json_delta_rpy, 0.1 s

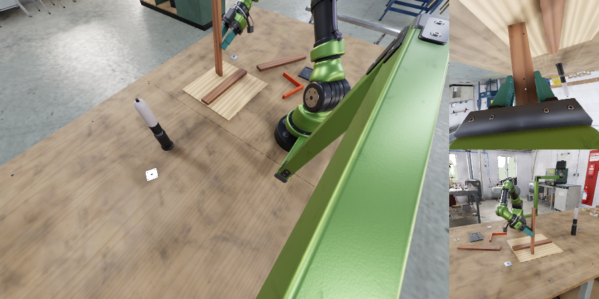R 485 -123 155, 23 73 -65, -95 30 0, 43. Camera 19 449 527, 29 -37 -88, -79 -61 0

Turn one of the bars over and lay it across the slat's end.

{"arm": {"position": {"x": -0.8, "y": -0.6, "z": 7.1}, "rotation": {"roll": -0.3, "pitch": 1.1, "yaw": -0.5}, "grip": 0.35}}
